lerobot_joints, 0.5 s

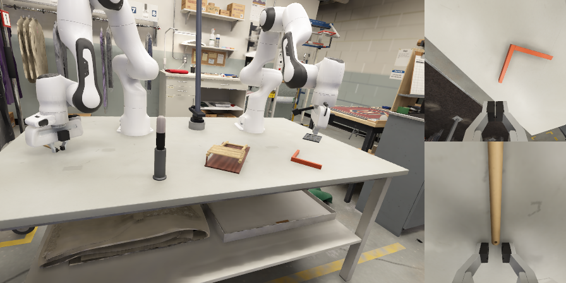R joints -49 21 -2 155 10 4 -104, 290 -664 13, 0 0 -100, -69 73 0, 18. L joints 21 13 -17 129 6 39 52, 598 321 170, 0 0 -100, -80 61 0, 1. Camera 1292 -425 406, -87 36 -33, 35 93 10
{"right_j1.pos": -48.7, "right_j2.pos": 21.4, "right_j3.pos": -1.7, "right_j4.pos": 155.2, "right_j5.pos": 9.9, "right_j6.pos": 3.6, "right_j7.pos": -103.9, "right_grip.pos": 22, "left_j1.pos": 21.3, "left_j2.pos": 12.7, "left_j3.pos": -17.1, "left_j4.pos": 129.1, "left_j5.pos": 6.3, "left_j6.pos": 38.9, "left_j7.pos": 52.4, "left_grip.pos": 2}

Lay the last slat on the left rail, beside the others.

{"right_j1.pos": -48.9, "right_j2.pos": 21.6, "right_j3.pos": -1.6, "right_j4.pos": 155.1, "right_j5.pos": 9.9, "right_j6.pos": 3.5, "right_j7.pos": -104.0, "right_grip.pos": 16, "left_j1.pos": 21.3, "left_j2.pos": 12.7, "left_j3.pos": -17.2, "left_j4.pos": 129.1, "left_j5.pos": 6.1, "left_j6.pos": 38.8, "left_j7.pos": 52.5, "left_grip.pos": 7}
